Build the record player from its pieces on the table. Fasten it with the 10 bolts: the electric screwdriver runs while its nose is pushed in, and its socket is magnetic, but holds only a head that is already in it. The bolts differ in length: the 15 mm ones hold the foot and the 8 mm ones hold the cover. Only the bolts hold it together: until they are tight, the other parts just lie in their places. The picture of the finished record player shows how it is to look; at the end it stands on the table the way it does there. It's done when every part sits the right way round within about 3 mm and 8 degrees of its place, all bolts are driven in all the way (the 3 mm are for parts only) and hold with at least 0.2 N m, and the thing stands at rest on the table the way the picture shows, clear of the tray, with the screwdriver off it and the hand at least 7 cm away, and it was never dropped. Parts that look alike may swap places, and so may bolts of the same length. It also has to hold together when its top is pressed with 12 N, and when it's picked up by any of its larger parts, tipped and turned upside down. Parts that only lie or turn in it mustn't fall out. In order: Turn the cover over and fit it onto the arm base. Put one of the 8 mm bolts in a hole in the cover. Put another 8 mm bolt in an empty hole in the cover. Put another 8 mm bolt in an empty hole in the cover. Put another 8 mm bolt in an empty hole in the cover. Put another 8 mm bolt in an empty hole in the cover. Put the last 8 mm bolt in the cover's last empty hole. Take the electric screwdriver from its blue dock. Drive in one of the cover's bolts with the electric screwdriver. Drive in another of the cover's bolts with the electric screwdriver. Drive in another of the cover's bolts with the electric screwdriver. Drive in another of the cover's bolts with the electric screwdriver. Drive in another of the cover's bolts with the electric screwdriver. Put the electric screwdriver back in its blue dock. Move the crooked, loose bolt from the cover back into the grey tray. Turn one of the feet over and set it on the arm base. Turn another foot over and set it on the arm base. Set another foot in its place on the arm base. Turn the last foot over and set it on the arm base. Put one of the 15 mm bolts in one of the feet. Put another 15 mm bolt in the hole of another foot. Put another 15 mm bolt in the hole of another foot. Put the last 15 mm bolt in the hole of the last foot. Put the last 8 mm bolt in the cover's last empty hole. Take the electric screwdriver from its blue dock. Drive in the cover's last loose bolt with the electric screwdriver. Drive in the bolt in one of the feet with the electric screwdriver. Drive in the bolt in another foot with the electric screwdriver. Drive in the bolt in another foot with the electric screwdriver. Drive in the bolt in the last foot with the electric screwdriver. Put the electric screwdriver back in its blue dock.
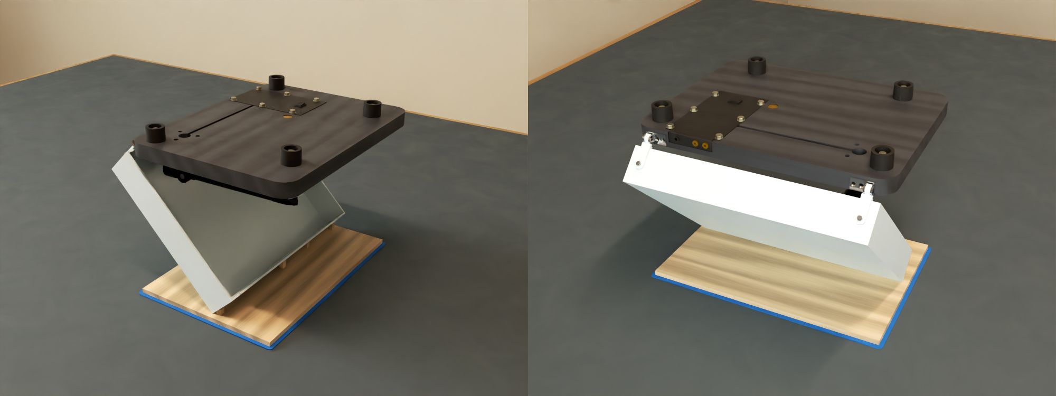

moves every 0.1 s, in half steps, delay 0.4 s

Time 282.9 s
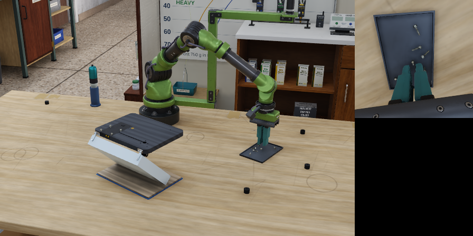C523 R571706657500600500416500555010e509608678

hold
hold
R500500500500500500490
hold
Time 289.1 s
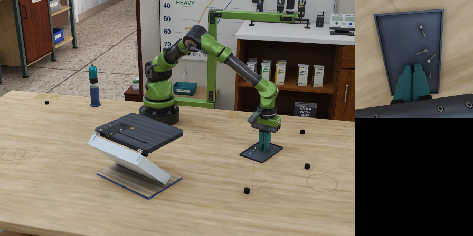C523 R573710656500600500416500555006e511611677

hold
R502500500
hold
hold
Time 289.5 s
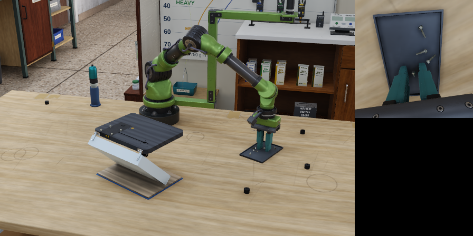C523 R573710656500600500416500555017e511611677

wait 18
R496498496
R493496489
R493498487502502498500
R495500490
R496500494502502498500
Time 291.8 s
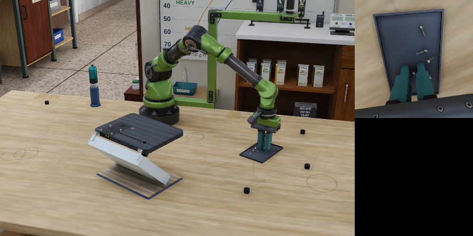C523 R573710656500600500416500555015e511611677

hold
hold
hold
hold
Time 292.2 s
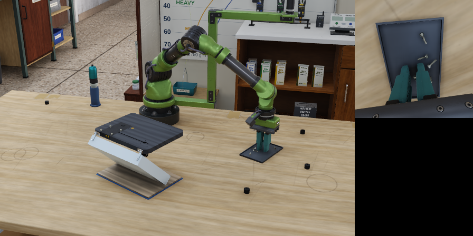C523 R572709654501600501417500556015e509611676

R500502500
hold
R500502500
hold
R500502500500500500485
hold
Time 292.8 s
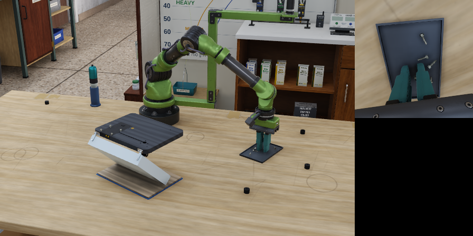C523 R572710654501600501417500556015e509611676

hold
R500500500
hold
hold
hold
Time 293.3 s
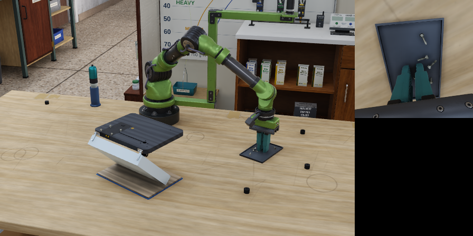C523 R572710654501600501417500556007e509611676

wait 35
R500498500
R500488500
R498474498
R494456498500504500500
R490436495500510498500
R480420494500520496500
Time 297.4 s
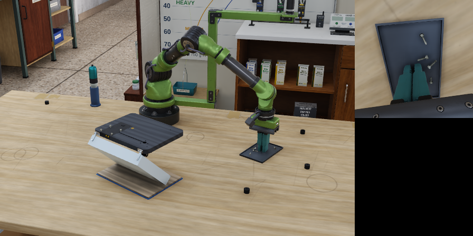C523 R572710654501600501417500556006e509611676

R472412494499532492500
R465414491499544488500
R459420489501552486500
R453430488503558486500
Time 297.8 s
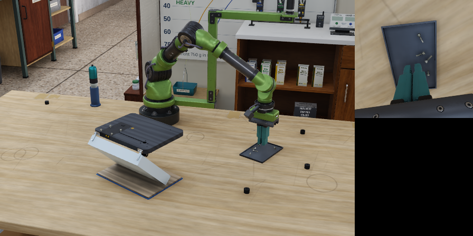C523 R571700653502600501419501559006e506606678

R451440488503560484500
R449448486503560482500
R447456486505560482500
R445462486508558481500
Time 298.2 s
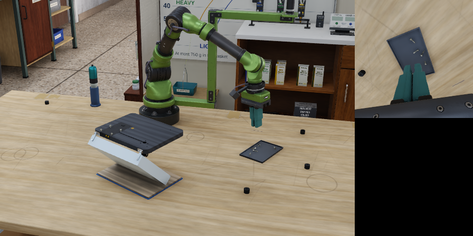C523 R563682651511599498441508581006e494594687

R443468483510558481500
R441472483512558481500
R441474485514558479500
R443478487516556477500
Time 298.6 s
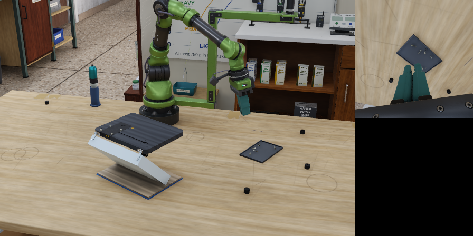C523 R552670649522597494484510598006e484586699

R443482487518556477500
R441482487518556477500
R439482489520554478500
R439484487522554478500
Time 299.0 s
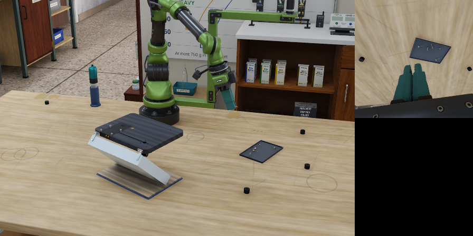C523 R540664645533594489529501596006e478581710

R439486483524554476500
R439488483524552474500
R439490483524550474500
R439490483526550474500
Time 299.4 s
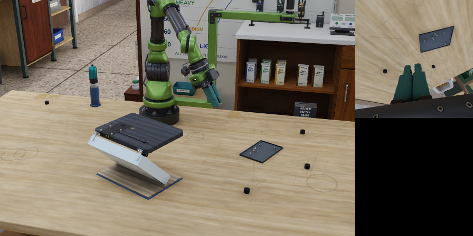C523 R527660643544589486564480574006e476580719

R439492485530548474500
R439496487530548472500
R439498489530546472500
R441496489532544470500
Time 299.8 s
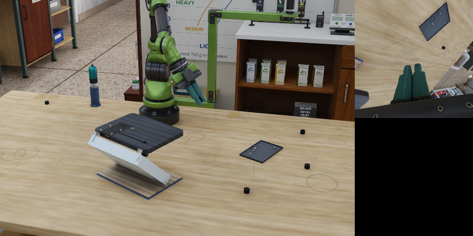C523 R513657639554582481581456539006e475579721

R441496487534544471500
R441498487536542471500
R439500487537542469500
R439500485537540469500
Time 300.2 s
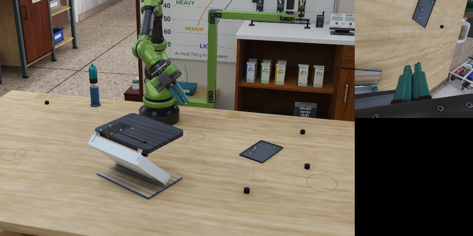C523 R500655636563574478576435498006e472580719

R439500485539538469500
R437500483541536469500
R439502483541536469500
R439504485543534467500
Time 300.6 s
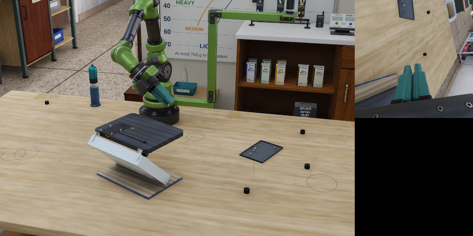C523 R487655634571565475552426457006e467581713

R439504485543532467500
R441506485543530467500
R441510487545530465500
R443514487545528465500
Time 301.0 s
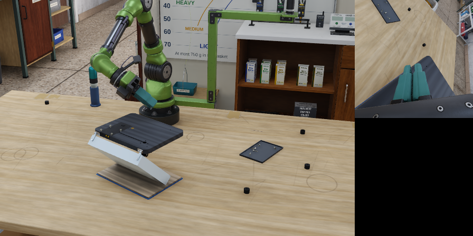C523 R474655630578555472519436426006e460584706

R447516488543524467500
R453518488536520473500
R459518489528514478500
R471516492519510485500
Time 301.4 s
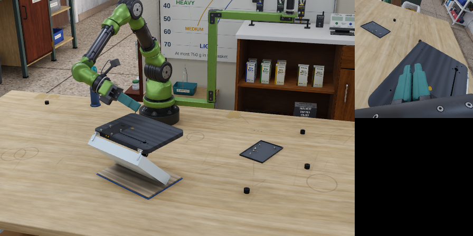C523 R460656627584544469486463408006e451589698

R482514497511506493500
R492508499
hold
R500500500500500500500
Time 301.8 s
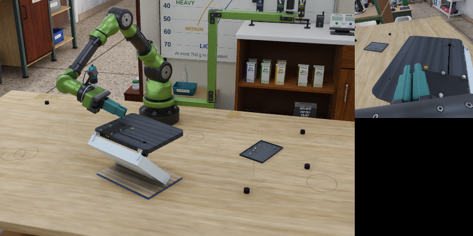C523 R450660625588535468467495406006e442597692

hold
hold
hold
hold
hold
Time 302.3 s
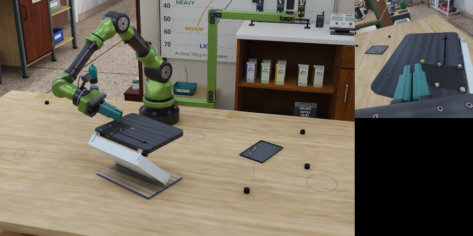C523 R447662624588533467465501406006e440599690

hold
hold
R498504496
R496508494
R496510496
R496508498
R498504500
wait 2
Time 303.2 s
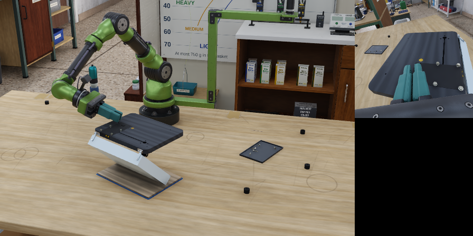C523 R447663623588533467465501406006e440599690

hold
hold
hold
R500498500
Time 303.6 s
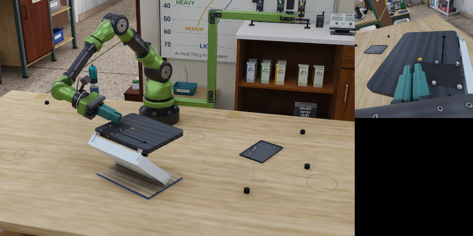C523 R447663623588533467465500406006e439600689

R500494502
R502496502
R506500504
R504504502
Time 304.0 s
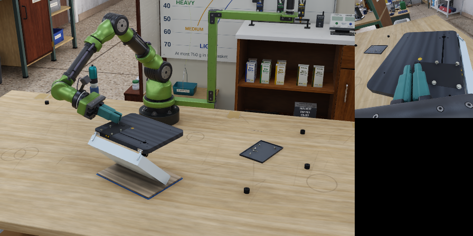C523 R447663623588533467465500406006e439600689

R502508500
R500506500
hold
hold
